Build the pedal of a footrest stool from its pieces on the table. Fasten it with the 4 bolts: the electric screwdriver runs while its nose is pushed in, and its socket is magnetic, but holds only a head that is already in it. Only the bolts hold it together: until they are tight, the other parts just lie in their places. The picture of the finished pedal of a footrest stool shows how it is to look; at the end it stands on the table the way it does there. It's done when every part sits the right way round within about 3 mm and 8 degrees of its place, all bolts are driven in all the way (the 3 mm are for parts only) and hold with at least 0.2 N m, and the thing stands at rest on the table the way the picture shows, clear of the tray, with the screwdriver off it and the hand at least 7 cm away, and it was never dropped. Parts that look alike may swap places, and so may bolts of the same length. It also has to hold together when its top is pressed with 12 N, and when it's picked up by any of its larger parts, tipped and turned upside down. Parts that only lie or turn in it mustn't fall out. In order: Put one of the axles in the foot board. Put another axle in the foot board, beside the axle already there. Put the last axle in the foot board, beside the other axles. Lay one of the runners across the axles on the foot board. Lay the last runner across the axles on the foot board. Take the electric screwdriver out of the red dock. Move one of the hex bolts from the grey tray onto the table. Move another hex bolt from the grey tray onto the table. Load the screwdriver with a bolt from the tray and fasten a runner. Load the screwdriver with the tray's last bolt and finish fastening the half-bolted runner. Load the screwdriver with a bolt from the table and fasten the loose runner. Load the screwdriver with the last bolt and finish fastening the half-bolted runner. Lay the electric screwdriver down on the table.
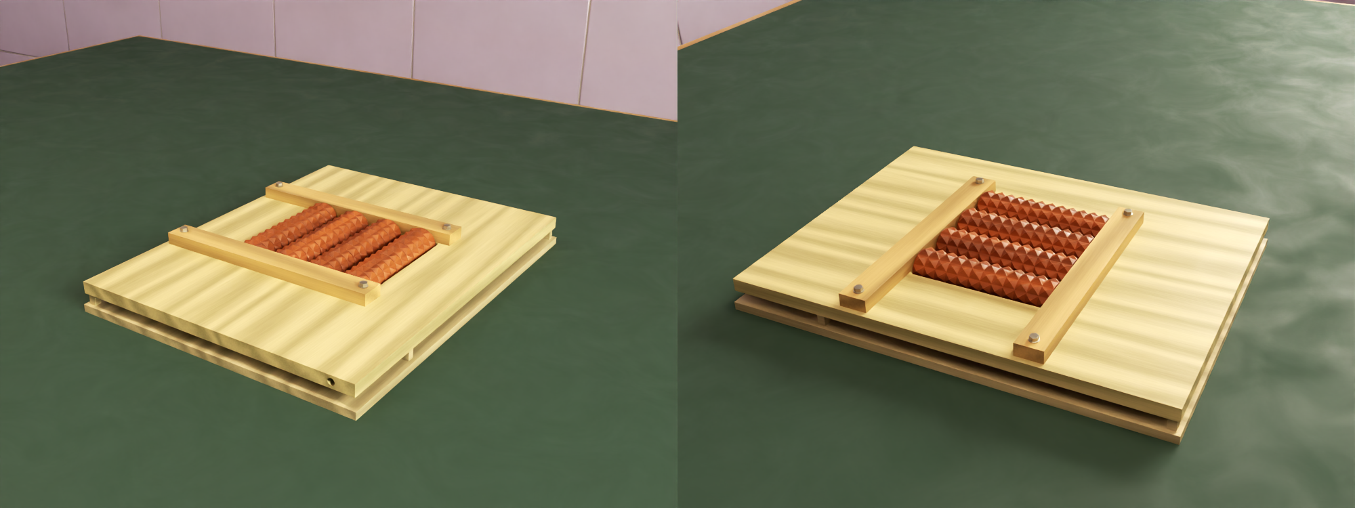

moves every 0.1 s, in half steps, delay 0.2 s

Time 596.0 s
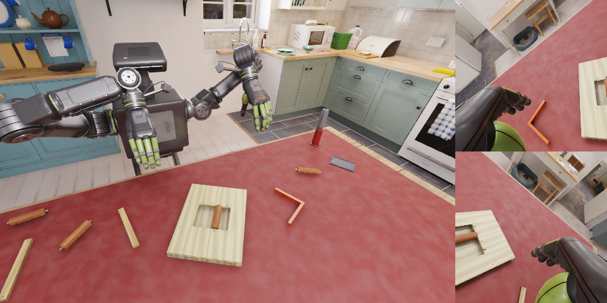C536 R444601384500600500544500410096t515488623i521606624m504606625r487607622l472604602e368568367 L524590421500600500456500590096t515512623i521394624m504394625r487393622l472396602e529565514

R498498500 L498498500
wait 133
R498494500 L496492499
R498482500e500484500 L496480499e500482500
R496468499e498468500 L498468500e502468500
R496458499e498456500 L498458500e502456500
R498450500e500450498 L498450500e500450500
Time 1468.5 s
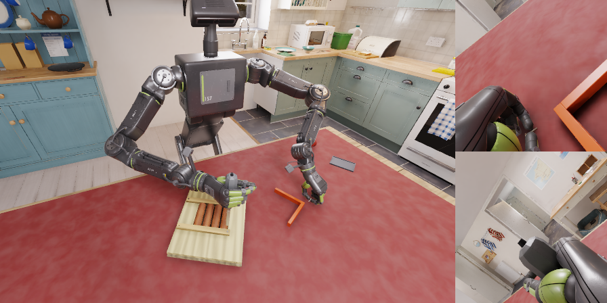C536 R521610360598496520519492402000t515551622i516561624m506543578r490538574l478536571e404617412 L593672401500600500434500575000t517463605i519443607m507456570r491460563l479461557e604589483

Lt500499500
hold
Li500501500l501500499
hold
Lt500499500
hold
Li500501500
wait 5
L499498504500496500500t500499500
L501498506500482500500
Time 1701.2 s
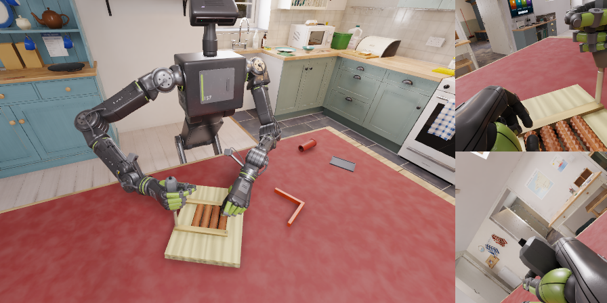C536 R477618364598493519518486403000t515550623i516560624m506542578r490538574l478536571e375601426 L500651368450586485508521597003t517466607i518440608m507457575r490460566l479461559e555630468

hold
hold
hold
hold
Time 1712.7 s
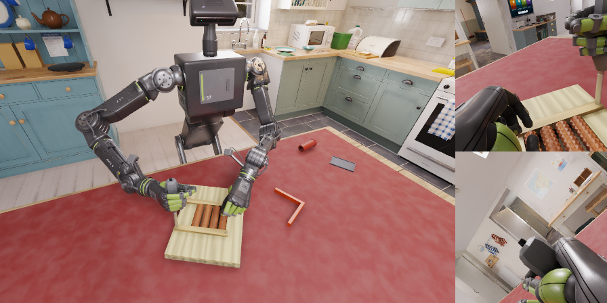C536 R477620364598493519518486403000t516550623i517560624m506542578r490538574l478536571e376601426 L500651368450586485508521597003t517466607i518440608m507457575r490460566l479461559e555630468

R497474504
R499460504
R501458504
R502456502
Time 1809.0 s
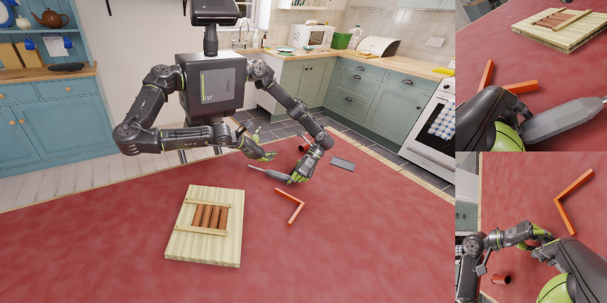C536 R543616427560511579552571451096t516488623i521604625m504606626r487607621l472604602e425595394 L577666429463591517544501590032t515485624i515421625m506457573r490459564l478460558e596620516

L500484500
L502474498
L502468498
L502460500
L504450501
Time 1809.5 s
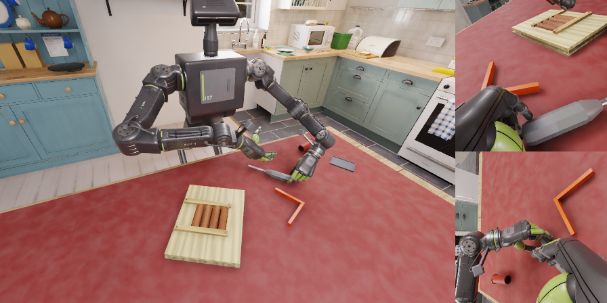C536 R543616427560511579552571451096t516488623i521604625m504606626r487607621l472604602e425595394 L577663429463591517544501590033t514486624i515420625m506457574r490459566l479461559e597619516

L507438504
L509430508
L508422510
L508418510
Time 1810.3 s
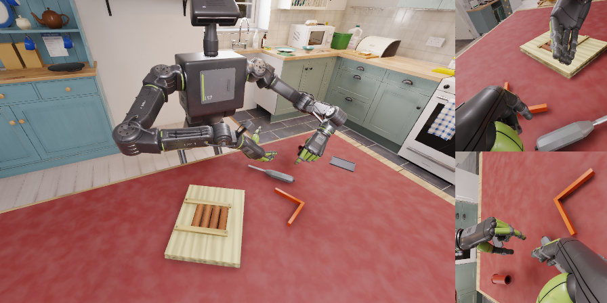C536 R543616427560511579552571451096t516488623i521604625m504606626r487607621l472604602e425595394 L581638431463592517544501590033t515486624i515420625m506457574r490459566l479461559e604610516

L500480502
L498492502
hold
hold
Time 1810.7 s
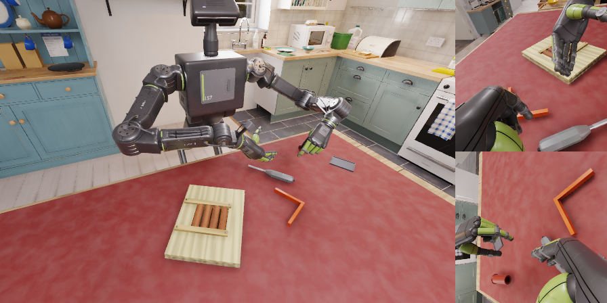C536 R543616427560511579552571451096t516488623i521604625m504606626r487607621l472604602e425595394 L582629432463591517543500590033t515486624i515420625m506457574r490459566l479461559e605607516

hold
hold
hold
hold
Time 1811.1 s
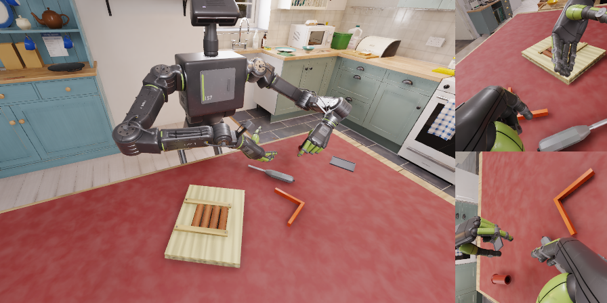C536 R543616427560511579552571451096t516488623i521604625m504606626r487607621l472604602e425595394 L582629432463591518544500590033t515486624i515420625m506457574r490459566l479461559e605607516

hold
hold
hold
hold
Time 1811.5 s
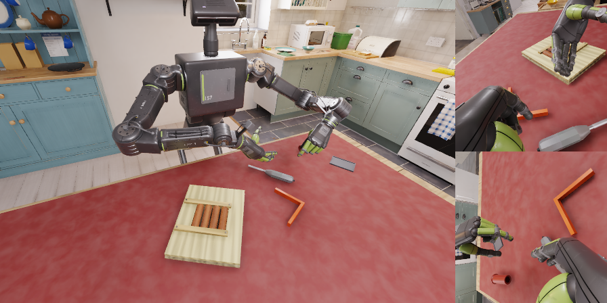C536 R543616427560511579552571451096t516488623i521604625m504606626r487607621l472604602e425595394 L582629432463591518544500590033t515486624i515420625m506457574r490459566l479461559e605607516

done
